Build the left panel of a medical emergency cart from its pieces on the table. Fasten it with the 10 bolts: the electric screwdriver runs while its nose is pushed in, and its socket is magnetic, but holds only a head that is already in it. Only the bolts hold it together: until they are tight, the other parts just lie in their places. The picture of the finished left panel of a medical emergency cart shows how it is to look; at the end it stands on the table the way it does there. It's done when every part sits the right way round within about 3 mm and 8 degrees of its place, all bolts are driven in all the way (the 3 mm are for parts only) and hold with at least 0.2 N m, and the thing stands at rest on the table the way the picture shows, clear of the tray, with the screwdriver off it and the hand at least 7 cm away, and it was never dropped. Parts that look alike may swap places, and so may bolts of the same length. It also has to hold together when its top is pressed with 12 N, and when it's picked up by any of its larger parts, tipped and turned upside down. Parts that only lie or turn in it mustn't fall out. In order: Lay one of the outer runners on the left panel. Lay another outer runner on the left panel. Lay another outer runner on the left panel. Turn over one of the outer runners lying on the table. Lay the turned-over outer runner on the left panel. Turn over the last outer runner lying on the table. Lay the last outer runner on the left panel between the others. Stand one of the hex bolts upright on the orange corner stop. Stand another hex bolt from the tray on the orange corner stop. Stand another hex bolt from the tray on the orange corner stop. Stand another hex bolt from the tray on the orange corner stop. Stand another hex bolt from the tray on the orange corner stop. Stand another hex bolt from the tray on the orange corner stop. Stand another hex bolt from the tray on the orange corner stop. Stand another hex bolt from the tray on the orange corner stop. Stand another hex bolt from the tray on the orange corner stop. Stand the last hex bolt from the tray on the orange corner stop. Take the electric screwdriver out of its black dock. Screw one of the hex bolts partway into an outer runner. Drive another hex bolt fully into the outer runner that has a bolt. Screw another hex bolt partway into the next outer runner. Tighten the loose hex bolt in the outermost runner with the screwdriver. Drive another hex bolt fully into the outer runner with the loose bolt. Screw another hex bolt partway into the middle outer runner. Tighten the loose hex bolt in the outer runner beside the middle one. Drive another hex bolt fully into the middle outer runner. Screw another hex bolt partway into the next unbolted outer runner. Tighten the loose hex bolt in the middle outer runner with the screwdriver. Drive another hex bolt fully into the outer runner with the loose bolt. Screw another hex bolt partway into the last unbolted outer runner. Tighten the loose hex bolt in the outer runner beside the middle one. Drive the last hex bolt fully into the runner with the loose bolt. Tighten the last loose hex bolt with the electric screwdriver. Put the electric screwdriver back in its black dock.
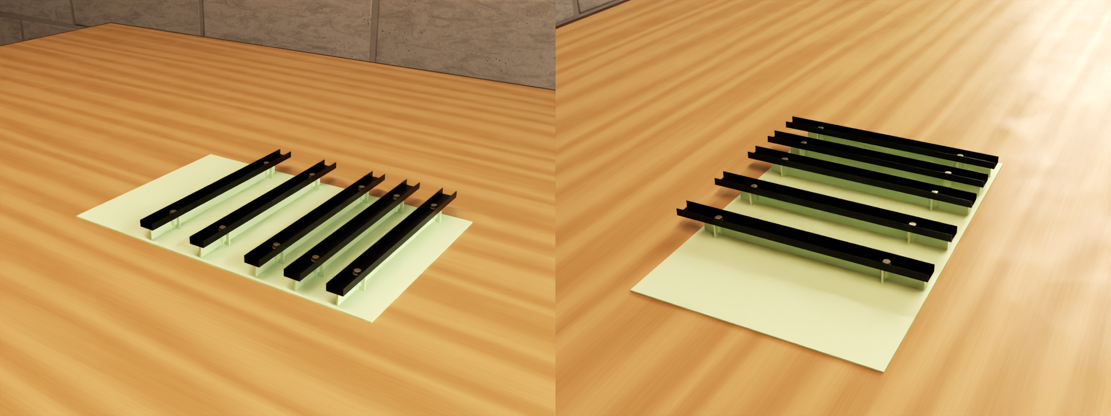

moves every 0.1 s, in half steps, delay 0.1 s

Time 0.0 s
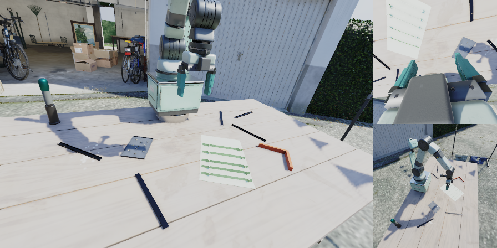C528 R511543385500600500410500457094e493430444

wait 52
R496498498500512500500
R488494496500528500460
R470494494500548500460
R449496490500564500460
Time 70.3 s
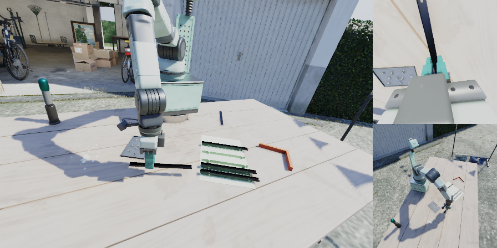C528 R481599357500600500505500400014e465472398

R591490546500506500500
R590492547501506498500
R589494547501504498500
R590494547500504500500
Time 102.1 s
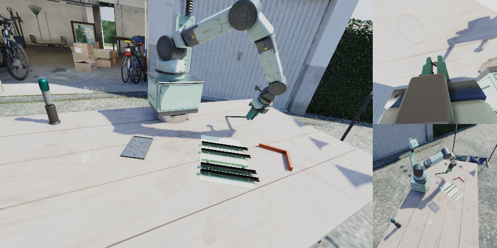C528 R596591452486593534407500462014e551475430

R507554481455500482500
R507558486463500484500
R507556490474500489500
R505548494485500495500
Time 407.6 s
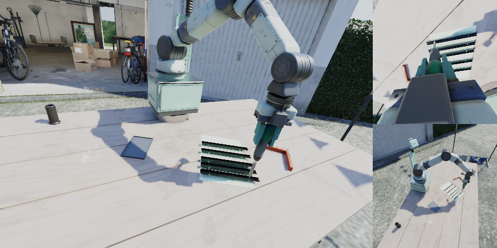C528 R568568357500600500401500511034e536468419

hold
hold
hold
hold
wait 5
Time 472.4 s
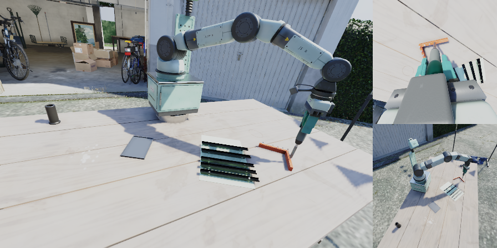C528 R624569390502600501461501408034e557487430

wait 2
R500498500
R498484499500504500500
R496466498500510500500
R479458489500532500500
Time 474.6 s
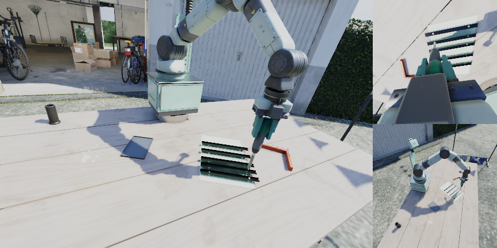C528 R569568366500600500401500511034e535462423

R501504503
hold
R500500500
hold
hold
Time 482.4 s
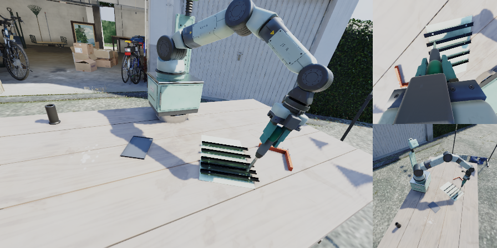C528 R579573365472596504405472511034e551487422

R523508498500500518500
R519508498501500516500
R514506498502498514500
R508502497501500507500
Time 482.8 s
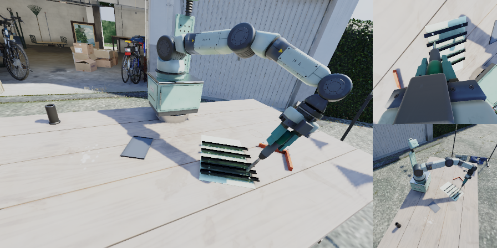C528 R583574365460591505409459510034e553501420

hold
R503496499
R504494500
hold
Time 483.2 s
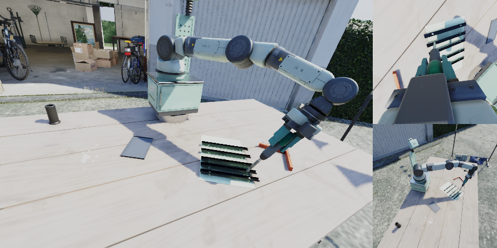C528 R585574364457590505411456510034e553508418

R500496500
hold
hold
hold
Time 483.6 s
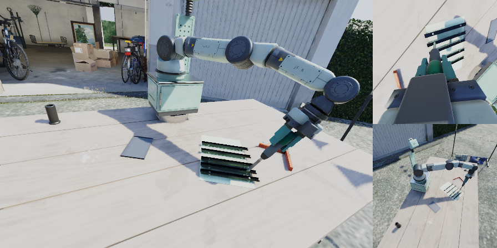C528 R585574364457590505411456510034e553509418

hold
hold
R500498500499500502500
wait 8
R500494500501500498500
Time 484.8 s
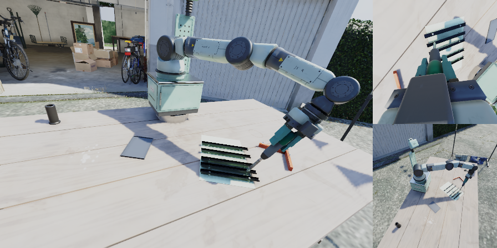C528 R585574364456590505411456510034e553509418

R498482499500500496500
R493470496499500488500
R481470493497498479500
R468472488496500471500
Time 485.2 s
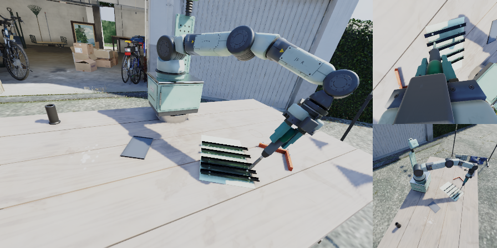C528 R584570363462593505408462510034e553500419

R458476486497500470500
R452480480496500467500
R450486479495500466500
R459494484496500471500
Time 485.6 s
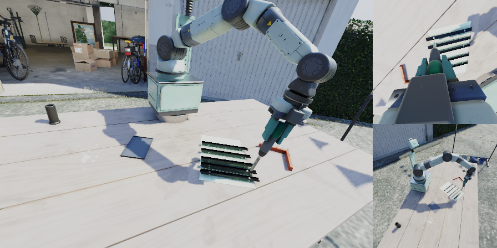C528 R574566360487599501401487511034e544475421

R470502489498500481500
R480508490500500491500
R492510494500500496500
R497510496
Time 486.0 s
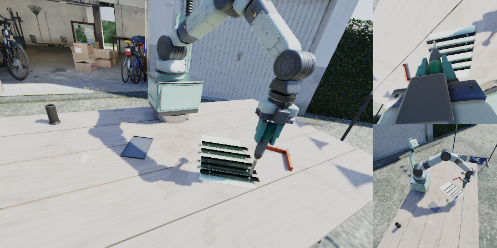C528 R568568357500600500401500511034e534467418

R501508498
R501506498
hold
R500500500
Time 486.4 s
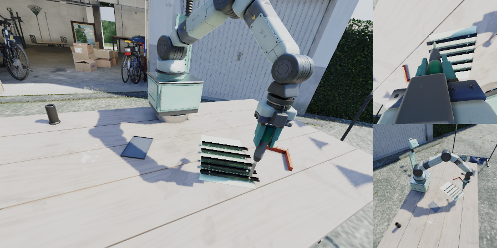C528 R568569357500600500401500511034e535468418

hold
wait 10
R500502500
R497506501499500497500
R497506501
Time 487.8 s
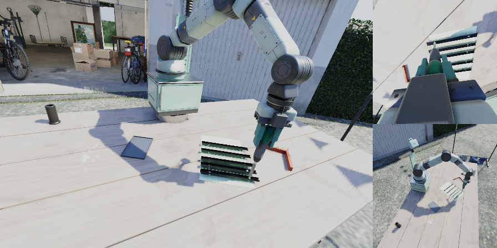C528 R568570357500600500401500511034e534468418

hold
hold
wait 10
R500502500
R500506500
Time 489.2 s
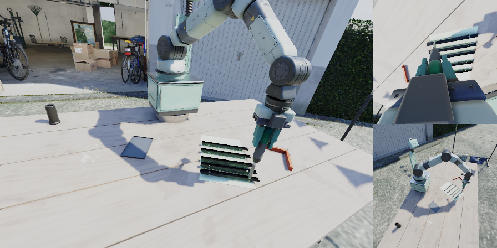C528 R568571357501600499401501511034e534468417

R500506500
hold
hold
hold
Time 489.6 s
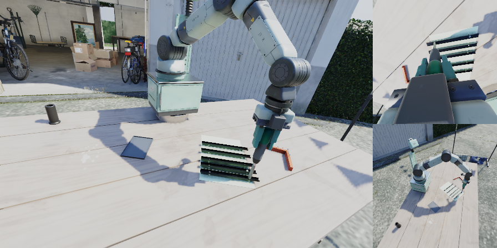C528 R568571357501600500401501511034e534468417

hold
hold
hold
hold
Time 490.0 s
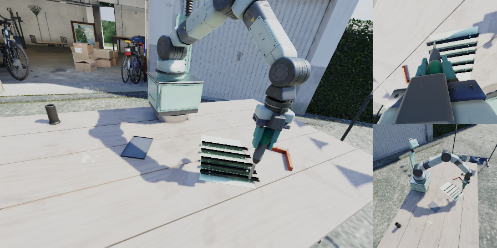C528 R568571357501600500401501511034e534468417

hold
R500504500
R499510502
R497512501
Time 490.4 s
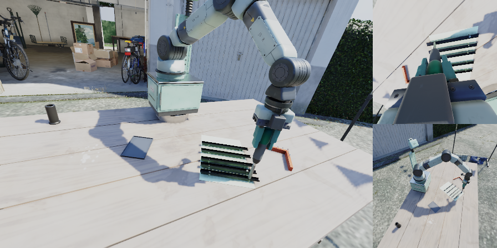C528 R568572357501600499401501511034e534468417

R497512501
R497512501
R500510500
hold
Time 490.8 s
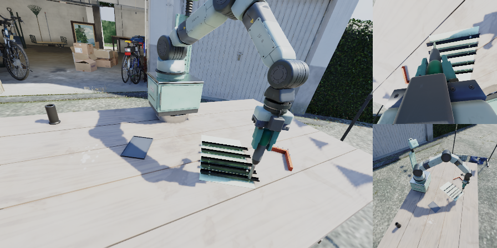C528 R568573357501600499401501511034e534469417

hold
R499508502
hold
R500508500
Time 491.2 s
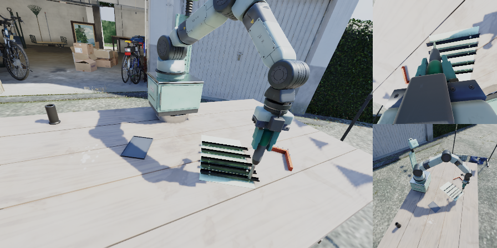C528 R568573357501600500401501511034e535469417

hold
hold
hold
hold
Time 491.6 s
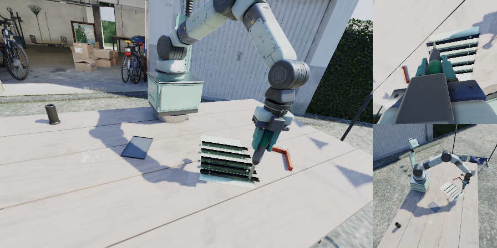C528 R568573357501600500401501511034e535469417

R500508500
hold
hold
hold
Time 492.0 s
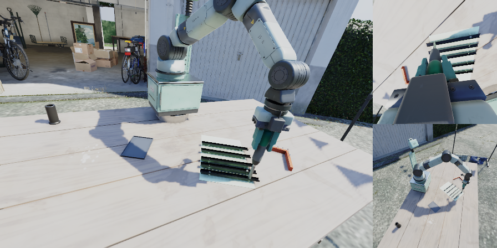C528 R568573357501600500401501511034e535469417

hold
hold
hold
hold
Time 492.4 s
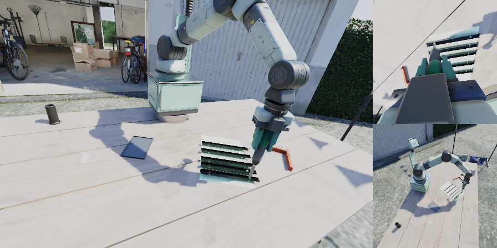C528 R568573357501600500401501511034e535469417

hold
R498506499
hold
hold
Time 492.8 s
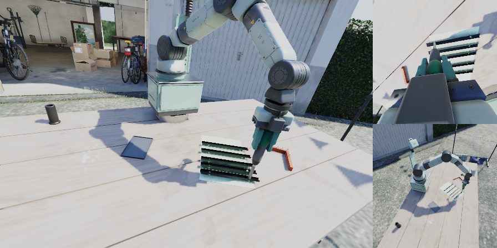C528 R568573357501600500401501511034e535469417

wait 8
R491500500498500495500
R485496499498500490500
R478498500498500486500
R473502500497500483500
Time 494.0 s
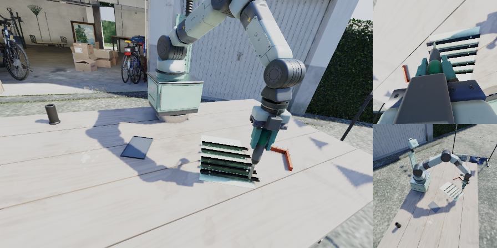C528 R566572357505600500401505511034e532467416

R468504502497500479500
R465506503496500476500
R465508503496502476500
R468508502497500479500
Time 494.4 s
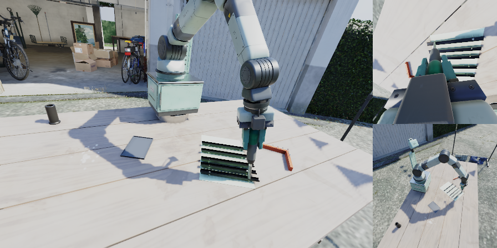C528 R559573358526596497404526510034e514460411

R470508501498500481500
R477508502499500484500
R483508503498500486500
R487506503499500488500
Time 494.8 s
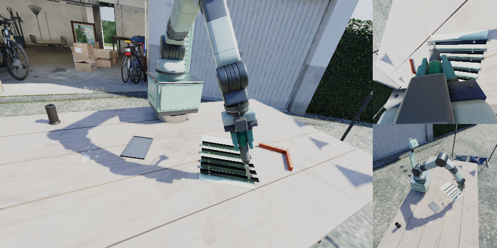C528 R554575358540591496409540510034e502460406

R493502501
R496498503
R496494503500500500500
R496492503
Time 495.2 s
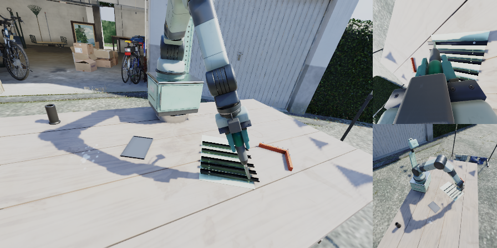C528 R552575359545589495411545509034e496460405

hold
hold
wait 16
R500492500
R501474503501498503500
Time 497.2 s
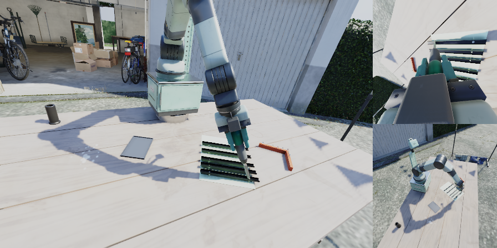C528 R552575359545589495411545509034e495460405

R511460510499496506500
R533454523496490513500
R555458538496486518500
R568464547497486519500
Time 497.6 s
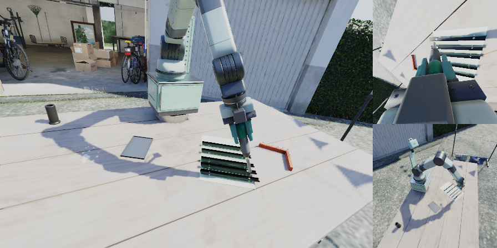C528 R557566363539592496408539504034e506453414

R572472552497488519500
R573478555498490517500
R574482557497490514500
R575488560498488513500
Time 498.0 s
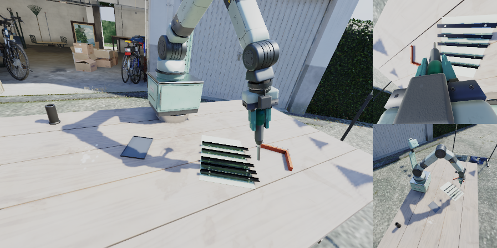C528 R571561373527596497404527496034e519450423

R577494565500488513500
R573496564499490515500
R572496565497490514500
R575498564500490513500
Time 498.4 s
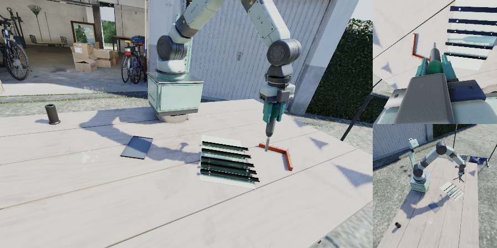C528 R589560388515599498402515486034e536452435

R578502564500490513500
R570506557501490512500
R559508552501490512500
R550512543502490510500
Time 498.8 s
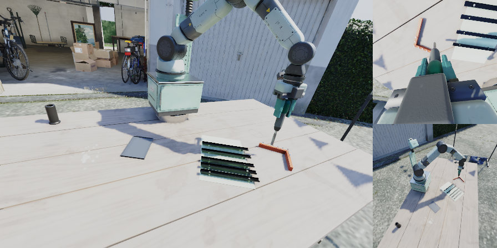C528 R605561401505600499402505479034e547460442

R539514533501494507500
R521516517
R509514509
R504510504500498500500
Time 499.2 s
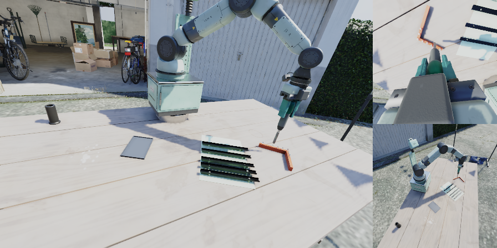C528 R612564407500600500403500476034e552464444

R501508503
R500506500
R500504500
hold
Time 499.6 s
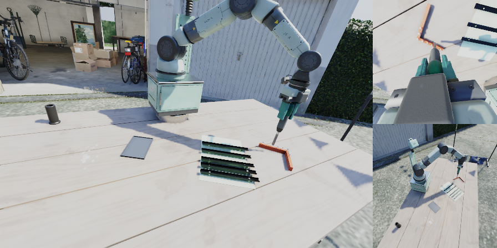C528 R612566408500600500403500475034e553465444

hold
hold
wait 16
R504500504
R513504515
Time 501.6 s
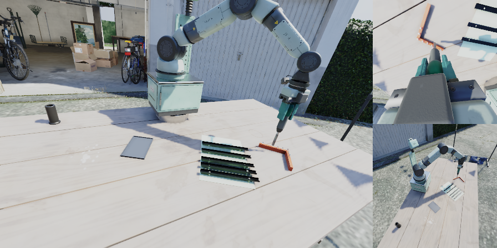C528 R613567408500600500403500475034e553466444

R518506522
R512504517
R504500506
hold
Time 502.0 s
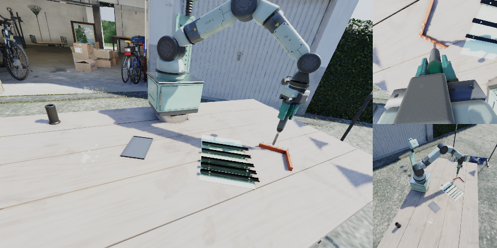C528 R615568412500600500403500475034e555467446

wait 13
R500500500
R500504500
R500506500
R500504500
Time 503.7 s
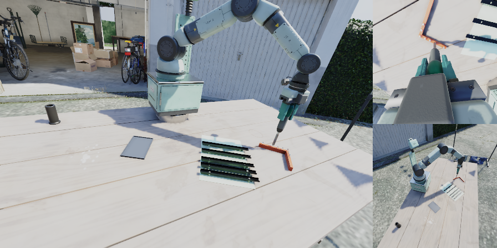C528 R615568411500600500403500475034e555467446

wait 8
R500502500
R500498500
R500494500
R500492500
hold
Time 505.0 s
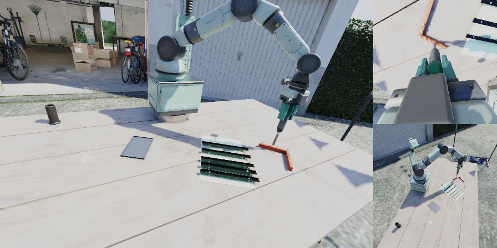C528 R615568411500600500403500475034e555467446

hold
hold
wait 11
R499492497500502500500
R496478489500506500500
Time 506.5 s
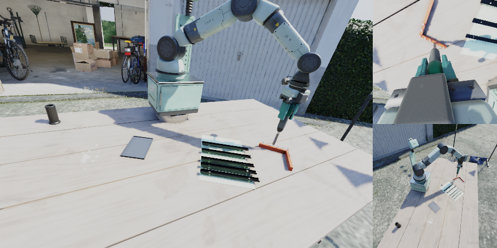C528 R615568411500600500403500475034e555467446

R497476483500510500500
R499490479500512500500
R500504482500508500500
R501508489
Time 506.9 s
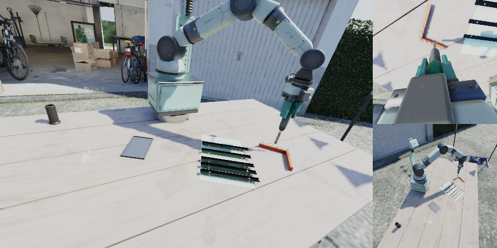C528 R615565408500600500402500482034e554466445

R499508497
R498506499
hold
R500500500
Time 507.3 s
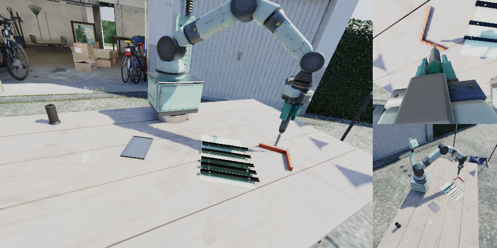C528 R615567407500600500402500482034e554467444

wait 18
R501498503
R502502514
R504506527497500501500
R505506530
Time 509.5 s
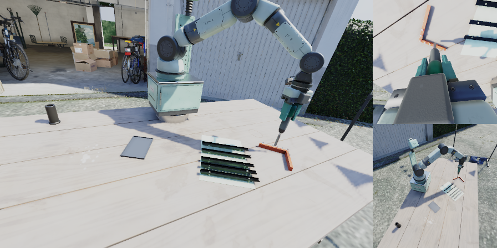C528 R615567409500600500402500482034e555467446

R503500517
hold
hold
hold
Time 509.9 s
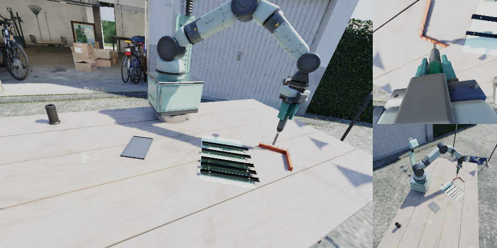C528 R615568412500600499402500482034e555467447

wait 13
R500502500
R500504500
hold
hold
hold
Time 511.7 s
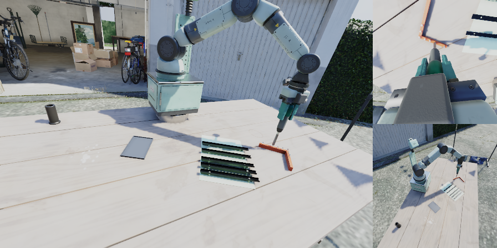C528 R615568412500600499402500482034e555467447

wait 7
R500496500
R500494500
hold
hold
hold
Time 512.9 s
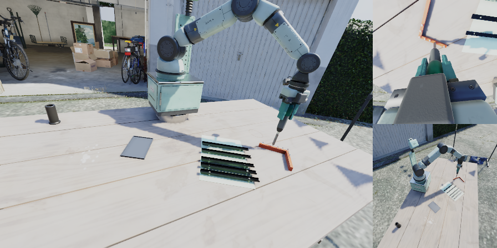C528 R615568412500600499402500482034e555467447

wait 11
R500496500
R500486504500494500500
R500476509500488500500
R500480518500482500500
R502490528503478499500
